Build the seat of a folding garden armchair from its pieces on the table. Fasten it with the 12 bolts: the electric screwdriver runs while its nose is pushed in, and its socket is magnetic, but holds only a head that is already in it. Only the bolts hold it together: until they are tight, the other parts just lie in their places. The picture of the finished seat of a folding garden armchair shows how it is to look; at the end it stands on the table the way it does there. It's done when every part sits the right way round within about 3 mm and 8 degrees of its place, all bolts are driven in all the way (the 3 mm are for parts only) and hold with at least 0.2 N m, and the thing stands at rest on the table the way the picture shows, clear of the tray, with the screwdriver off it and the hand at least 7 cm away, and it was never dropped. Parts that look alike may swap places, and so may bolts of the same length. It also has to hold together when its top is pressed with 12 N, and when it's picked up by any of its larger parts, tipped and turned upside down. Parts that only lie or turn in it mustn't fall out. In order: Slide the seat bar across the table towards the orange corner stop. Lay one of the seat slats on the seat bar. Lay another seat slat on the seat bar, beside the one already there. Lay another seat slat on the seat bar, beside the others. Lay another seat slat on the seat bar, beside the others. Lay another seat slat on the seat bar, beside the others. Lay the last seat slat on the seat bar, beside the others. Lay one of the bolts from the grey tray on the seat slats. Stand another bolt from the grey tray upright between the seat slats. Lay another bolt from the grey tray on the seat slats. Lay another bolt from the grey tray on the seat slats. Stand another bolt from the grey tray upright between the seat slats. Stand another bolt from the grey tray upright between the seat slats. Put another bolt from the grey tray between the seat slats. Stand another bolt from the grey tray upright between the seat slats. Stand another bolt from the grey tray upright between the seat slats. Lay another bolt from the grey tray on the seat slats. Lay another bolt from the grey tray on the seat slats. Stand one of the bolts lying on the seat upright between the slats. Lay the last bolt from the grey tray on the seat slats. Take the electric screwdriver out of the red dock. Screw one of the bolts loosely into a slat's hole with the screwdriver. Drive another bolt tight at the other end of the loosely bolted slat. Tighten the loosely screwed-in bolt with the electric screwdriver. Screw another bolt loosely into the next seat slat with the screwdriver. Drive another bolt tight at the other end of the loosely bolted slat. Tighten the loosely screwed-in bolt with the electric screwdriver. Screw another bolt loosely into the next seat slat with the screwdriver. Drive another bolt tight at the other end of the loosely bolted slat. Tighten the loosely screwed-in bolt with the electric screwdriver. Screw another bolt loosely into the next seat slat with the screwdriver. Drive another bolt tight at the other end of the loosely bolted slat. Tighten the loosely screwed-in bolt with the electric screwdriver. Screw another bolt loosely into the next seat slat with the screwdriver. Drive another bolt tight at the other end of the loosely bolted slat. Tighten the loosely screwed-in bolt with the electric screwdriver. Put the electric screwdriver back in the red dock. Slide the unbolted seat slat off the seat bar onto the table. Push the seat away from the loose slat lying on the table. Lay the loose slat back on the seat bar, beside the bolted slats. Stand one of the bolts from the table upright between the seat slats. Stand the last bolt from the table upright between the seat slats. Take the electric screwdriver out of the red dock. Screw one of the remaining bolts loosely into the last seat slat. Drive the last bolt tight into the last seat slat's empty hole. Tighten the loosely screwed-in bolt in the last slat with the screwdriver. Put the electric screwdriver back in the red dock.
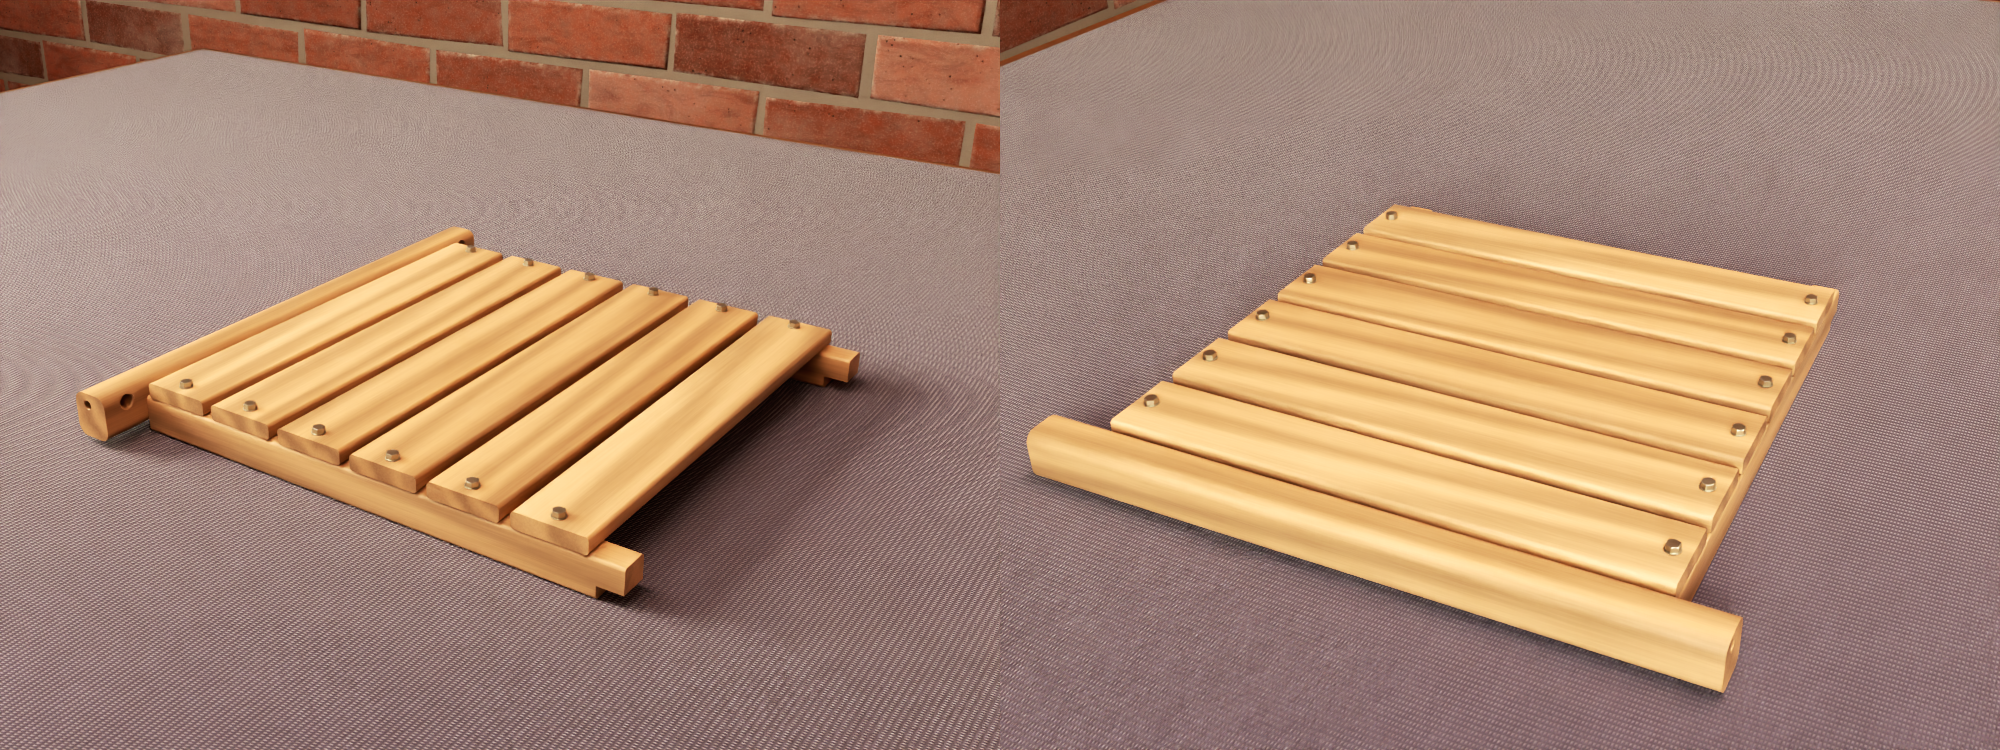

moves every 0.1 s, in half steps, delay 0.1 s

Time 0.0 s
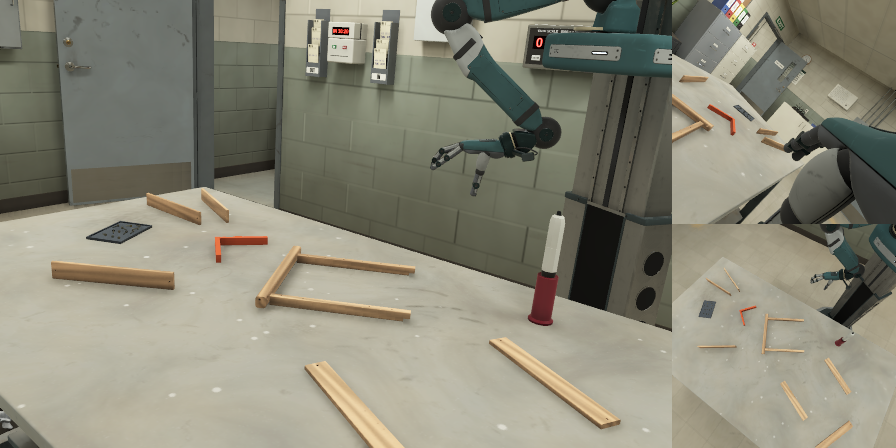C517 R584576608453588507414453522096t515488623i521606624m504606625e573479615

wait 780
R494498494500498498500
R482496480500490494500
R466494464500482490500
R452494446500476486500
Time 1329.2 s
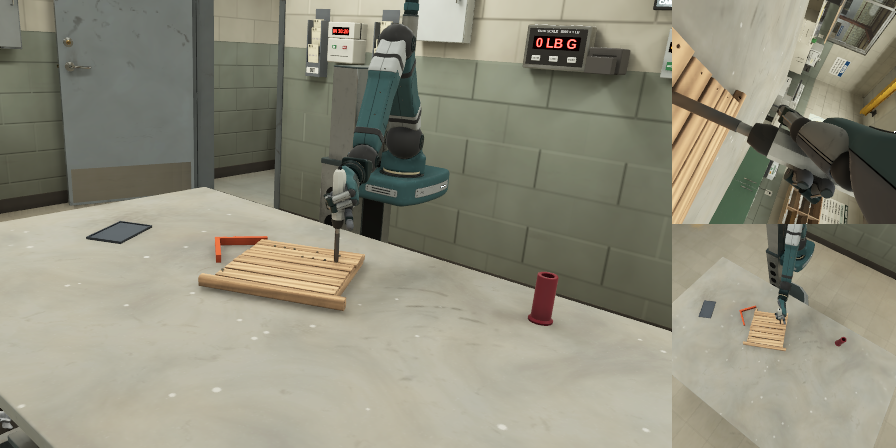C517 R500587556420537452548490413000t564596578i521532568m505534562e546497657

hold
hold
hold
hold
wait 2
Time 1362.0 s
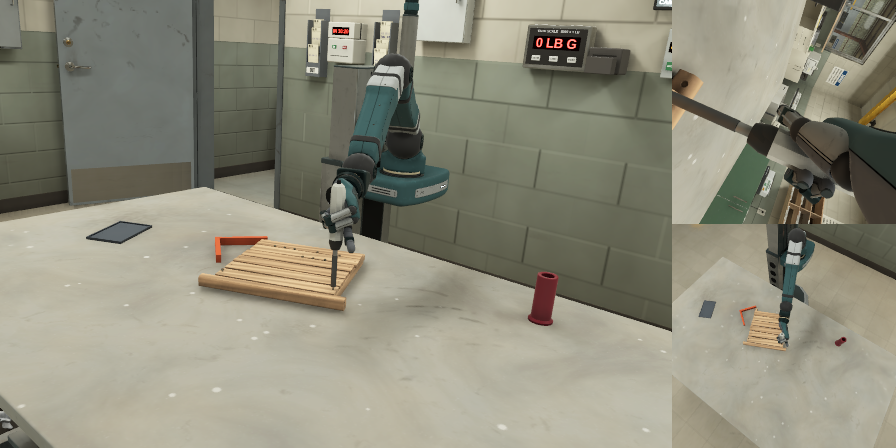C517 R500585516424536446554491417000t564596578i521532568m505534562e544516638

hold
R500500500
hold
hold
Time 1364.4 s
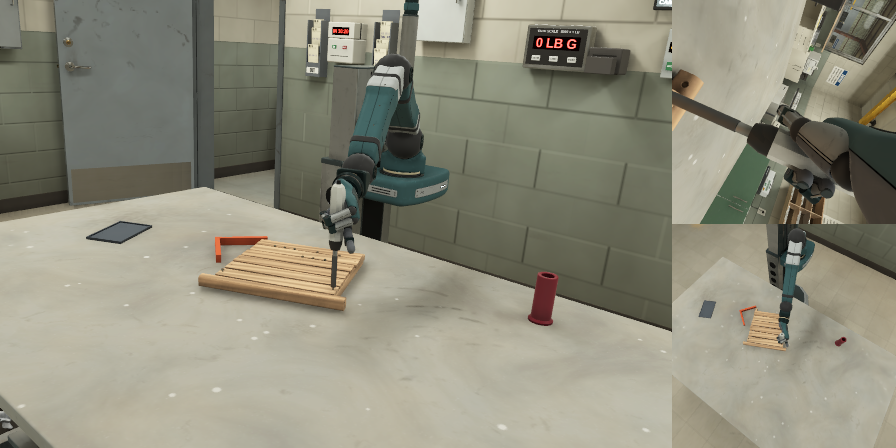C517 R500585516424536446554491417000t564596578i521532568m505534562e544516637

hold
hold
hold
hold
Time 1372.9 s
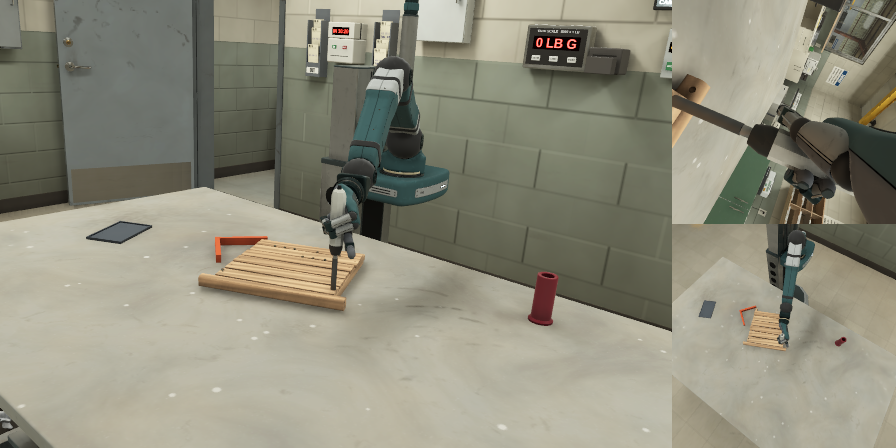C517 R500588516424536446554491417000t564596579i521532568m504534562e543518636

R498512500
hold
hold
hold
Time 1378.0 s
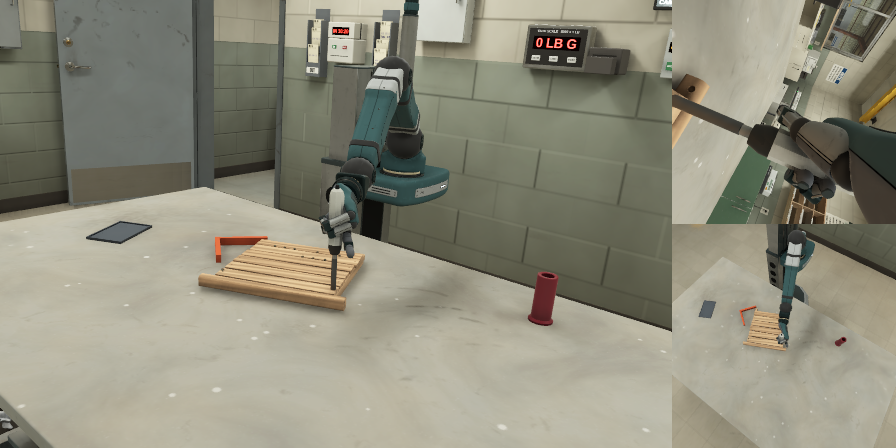C517 R499588516424539447553488416000t564596579i521532568m504534562e543517637

R464518504502514468500
R462522504504516466500
R460522506506518464500
R462526508506518464500
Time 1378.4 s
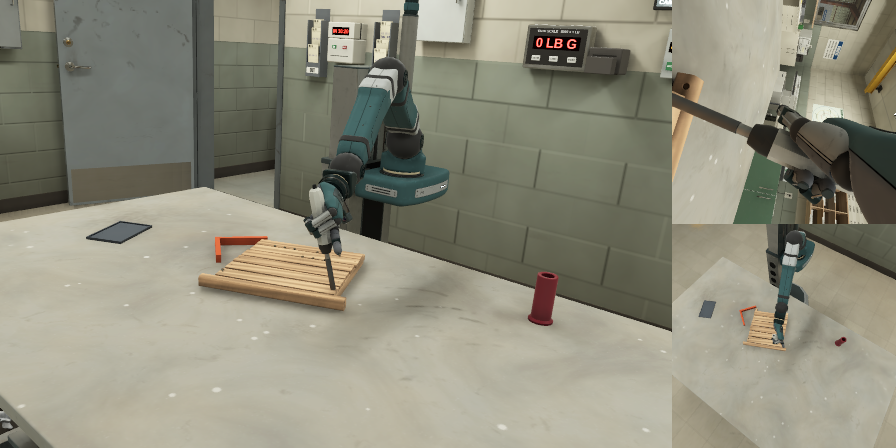C517 R492591517430555455540479411000t564596579i521532568m504534562e540519637

R466528508508518466500
R468528508510518466500
R474522508510516470500
R484502506506510482500
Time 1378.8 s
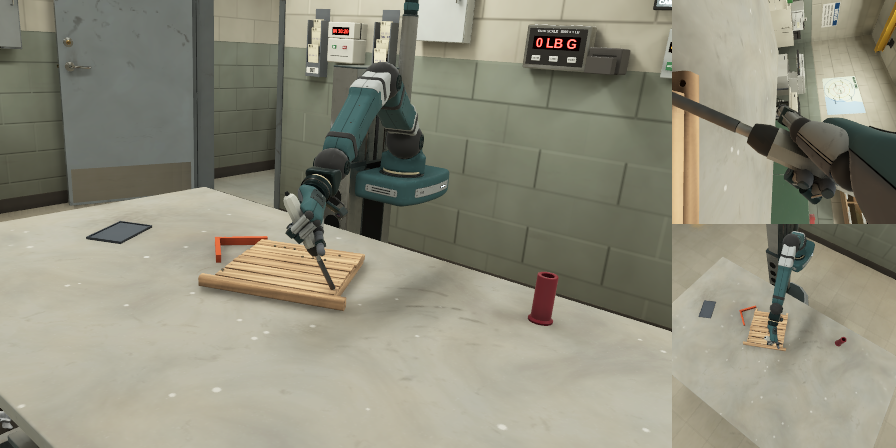C517 R485596519441574467523476406000t564596579i521532568m504534562e536522636

R494478502500502498500
R502458500496492516500
R502454502494488526500
R488456506492488530500
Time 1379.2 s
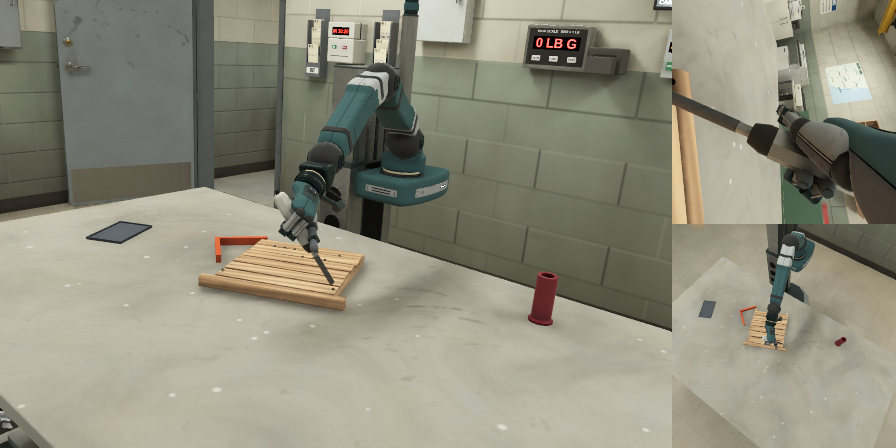C517 R483594520442576470520477405000t565596579i521532568m504534562e535521637

R466464516494494530500
R442476526498500526500
R426482532500504522500
R418484536500506520500
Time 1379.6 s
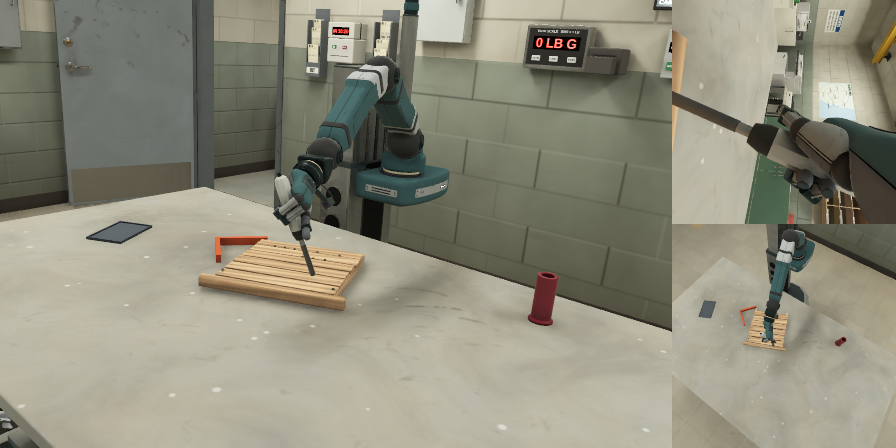C517 R476586522429561464530479407000t565596579i521532568m504534562e535518640

R418484538500506520500
R416484538500506522500
R414484538502508522500
R414484536502508520500
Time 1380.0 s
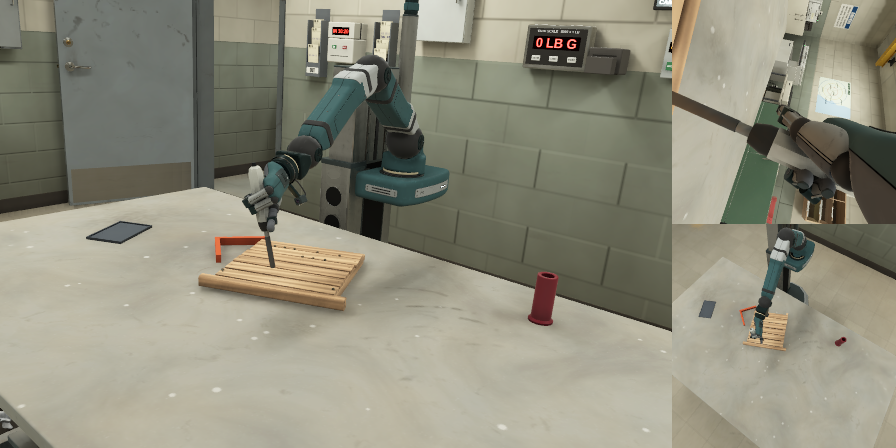C517 R459583530419549467529483406000t565596579i521532568m504534561e529518642

R420486532502506518500
R434496526502506516500
R454506518502504512500
R476508508
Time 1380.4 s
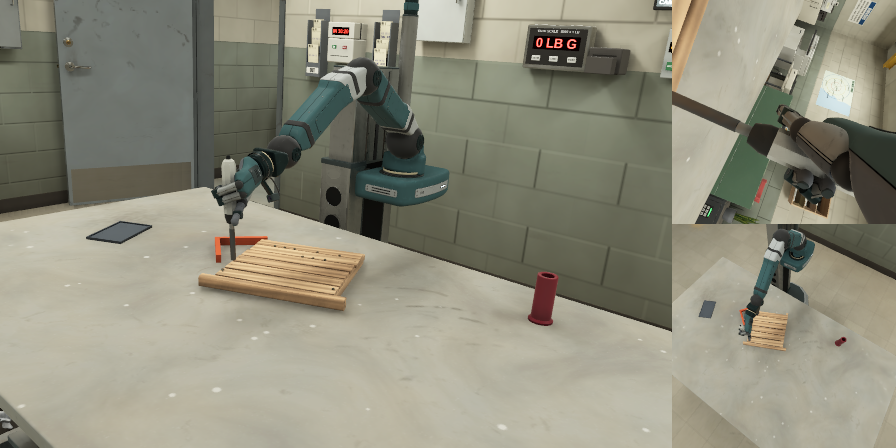C517 R443580536412538471526488404000t565596579i521532568m504534561e523520644

R492506502
R500504500
R502504500
R502504500
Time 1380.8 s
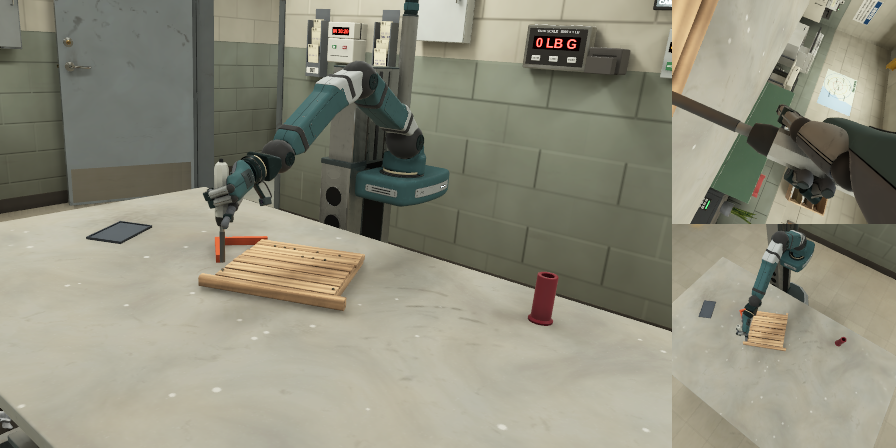C517 R439582537411536472526489404000t565596579i521532568m504534561e522522643

R502504500
hold
hold
hold
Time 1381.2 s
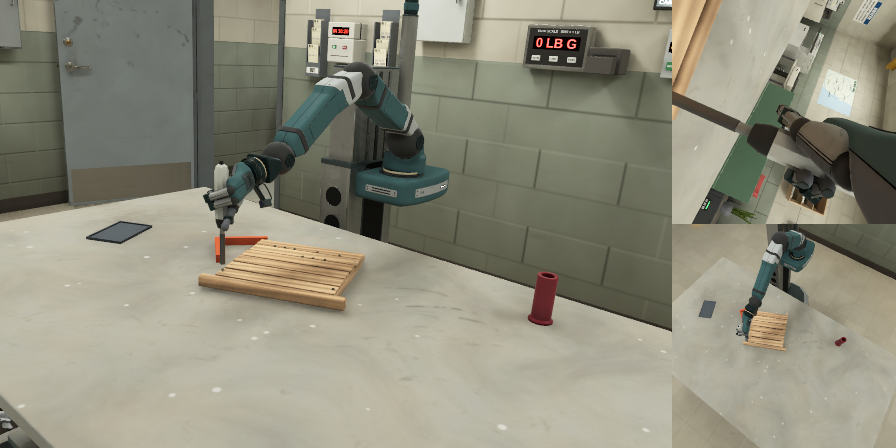C517 R440583537411536472526489404000t565596579i521532568m504534561e522522643

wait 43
R502500500
R502502500
hold
R500502500
R500502500
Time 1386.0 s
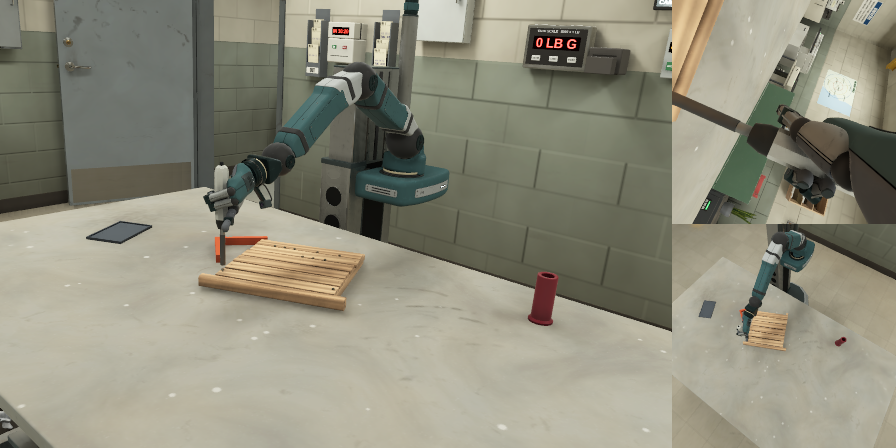C517 R440583537411536472526489404000t565596579i521532568m504534561e522523643

R500504500
hold
R502502500
hold
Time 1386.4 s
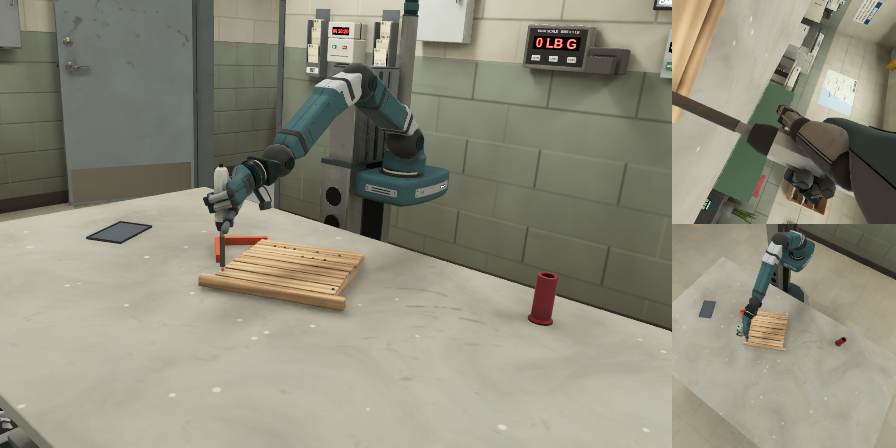C517 R439584537411536472526489404000t565596579i521532568m504534561e522523643

R502502500
R500502500
R500502500
hold
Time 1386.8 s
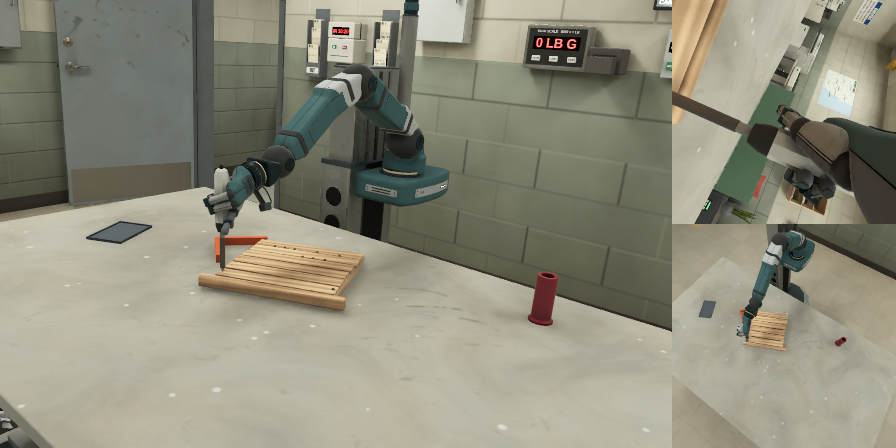C517 R439585537411536472526489404000t565596579i521532568m504534561e521523643

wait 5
R502500500
R504500500
hold
hold
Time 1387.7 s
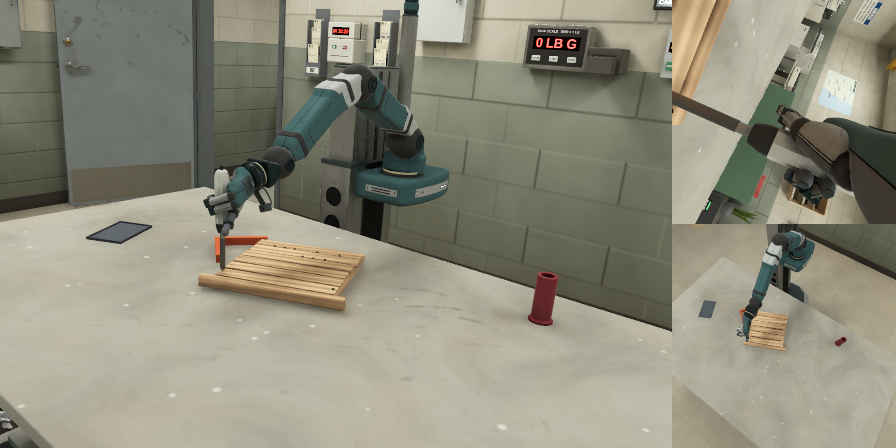C517 R440585537411536472526489404000t565596579i521532568m504534561e522524643

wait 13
R500498502
hold
hold
hold
R502498500
hold
hold
R500498498
R500500498
hold
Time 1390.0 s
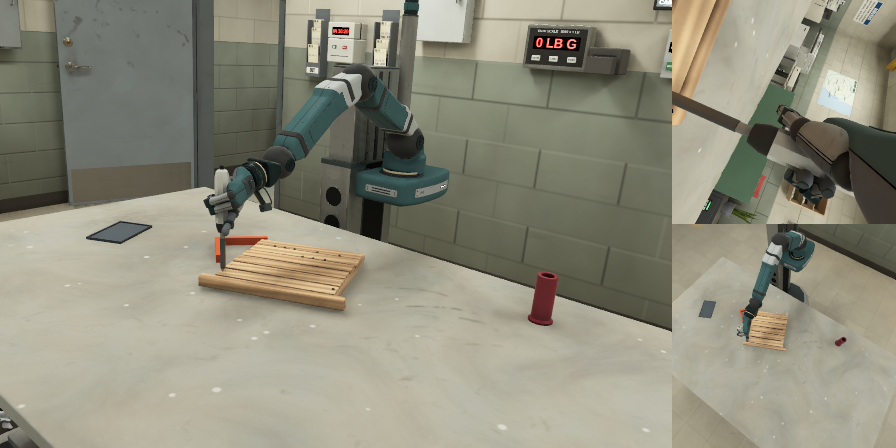C517 R440585537411536472526489404000t565596579i521532568m504534561e521524643

hold
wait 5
R500500500
hold
hold
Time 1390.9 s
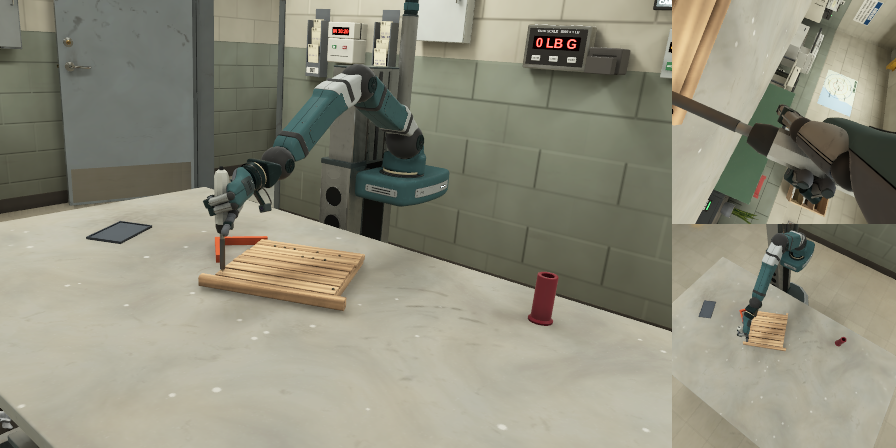C517 R439585536411536472526489404000t565596579i521532568m504534561e521524642

R502500500
hold
hold
hold
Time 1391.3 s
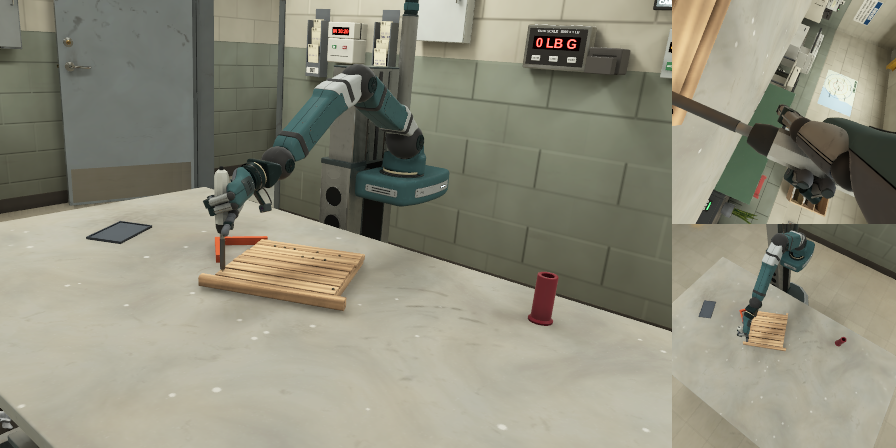C517 R440585536411536472526489404000t565596579i521532568m504534561e521524642

hold
hold
hold
hold
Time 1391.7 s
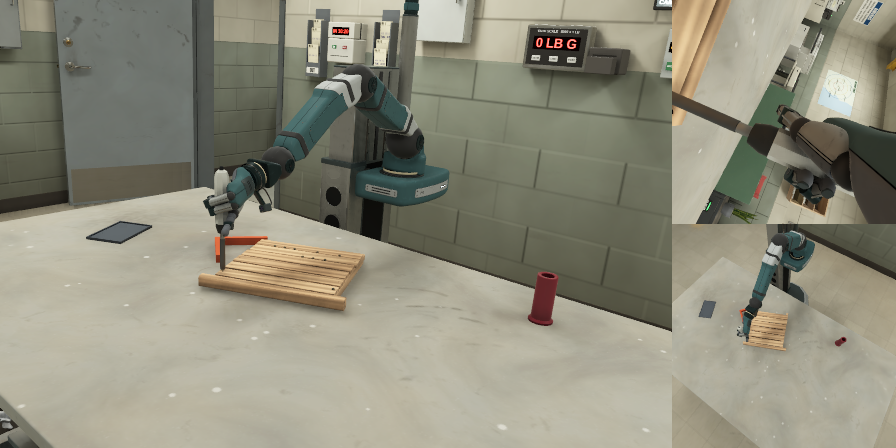C517 R440585536411536472526489404000t565596579i521532568m504534561e521524642

hold
hold
hold
hold
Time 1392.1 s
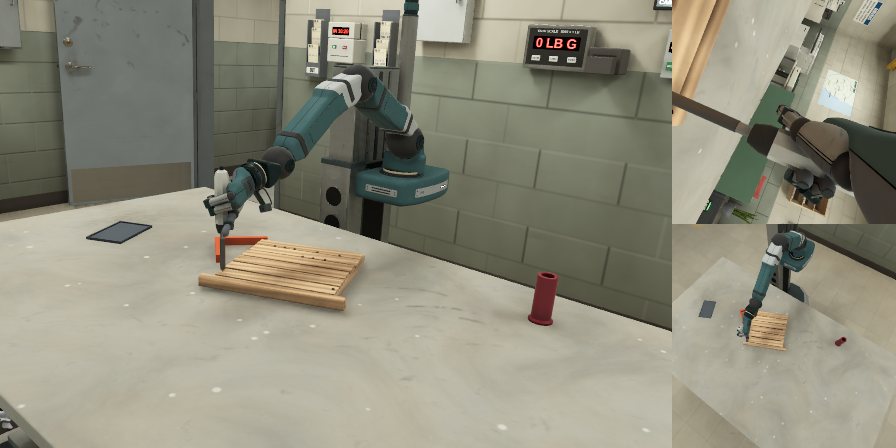C517 R440585536411536472526489404000t565596579i521532568m504534561e521524642

hold
hold
hold
hold
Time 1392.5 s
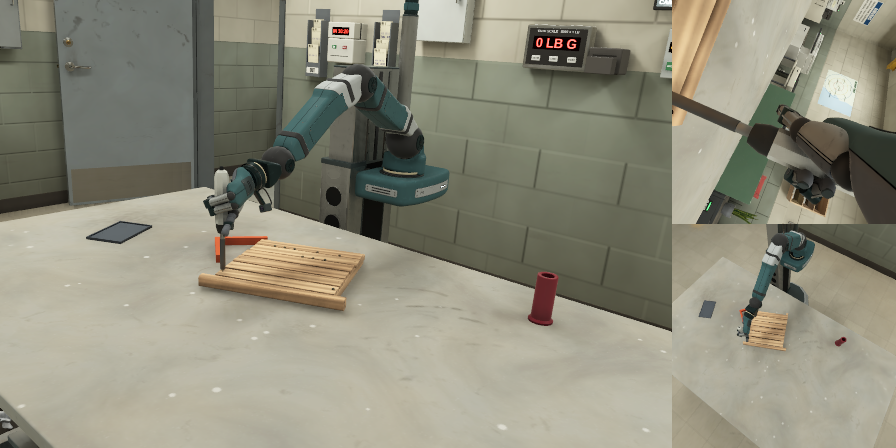C517 R440585536411536472526489404000t565596579i521532568m504534561e521524642

hold
hold
hold
hold
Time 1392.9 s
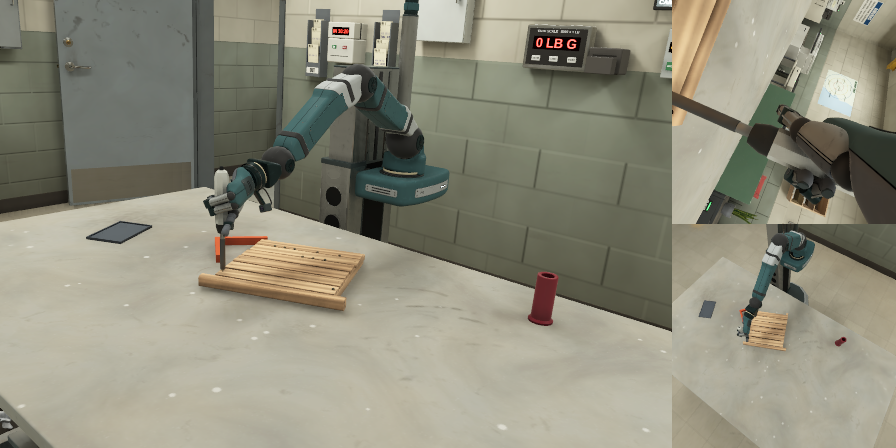C517 R440585536411536472526489404000t565596579i521532568m504534561e521524642

hold
hold
hold
hold
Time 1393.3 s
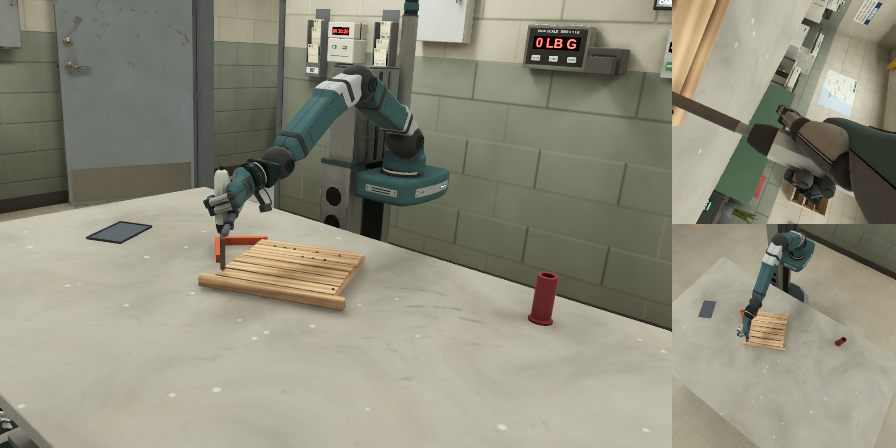C517 R440585536411536472526489404000t565596579i521532568m504534561e521524642

hold
hold
hold
hold
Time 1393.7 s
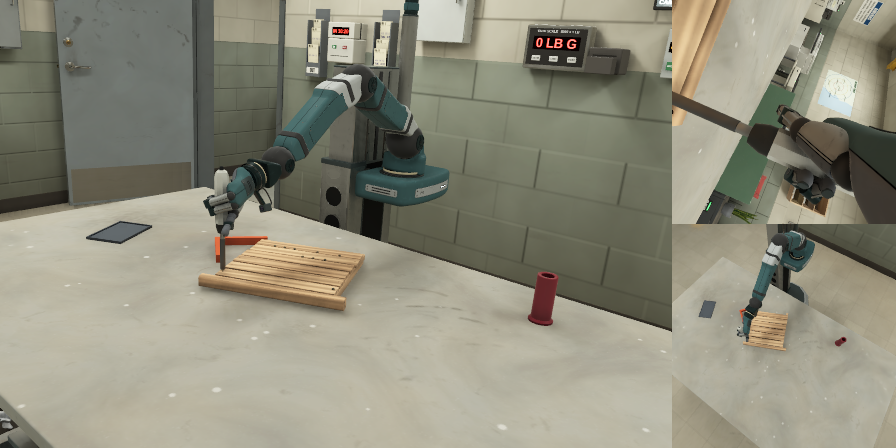C517 R440585536411536472526489404000t565596579i521532568m504534561e521524642

hold
hold
hold
hold
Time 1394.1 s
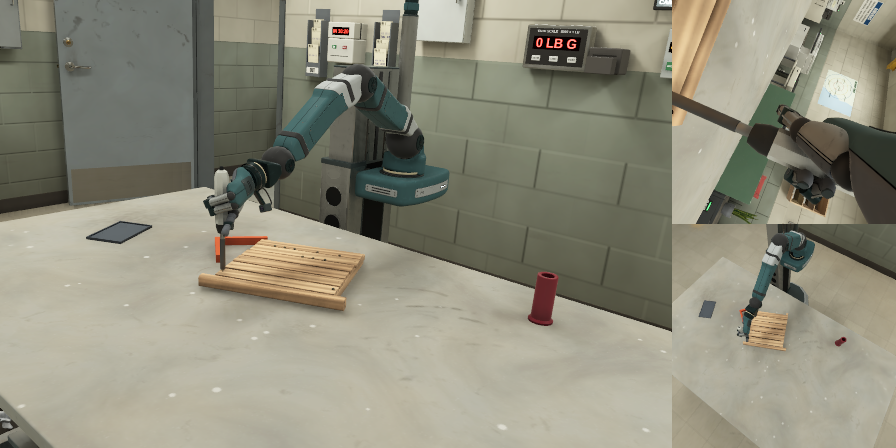C517 R440585536411536472526489404000t565596579i521532568m504534561e521524642

hold
hold
hold
hold
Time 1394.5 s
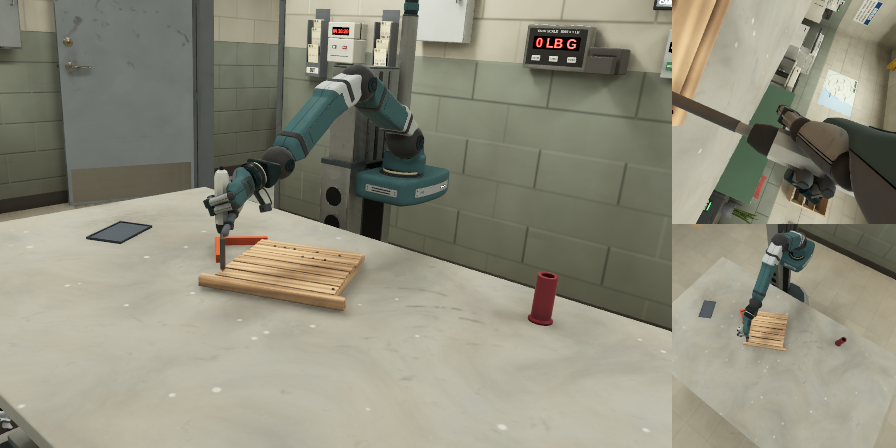C517 R440585536411536472526489404000t565596579i521532568m504534561e521524642

hold
hold
hold
R500502500
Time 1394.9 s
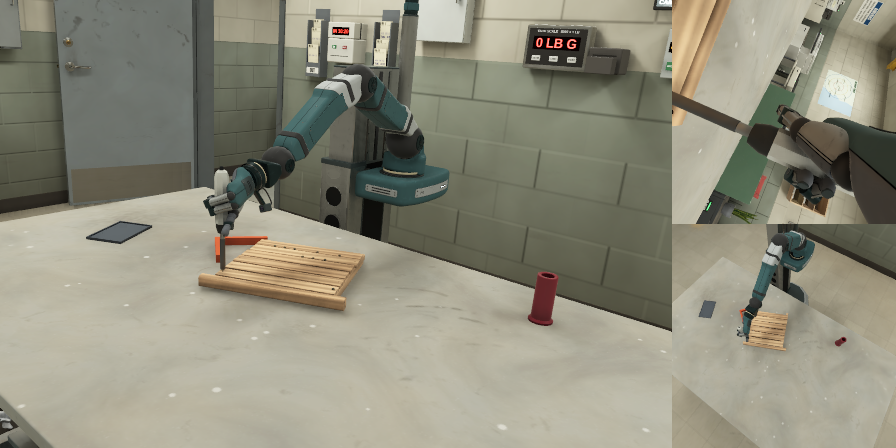C517 R440585536411536472526489404000t565596579i521532568m504534561e521524642

R500506500
R500508500
R500508500
R500508500
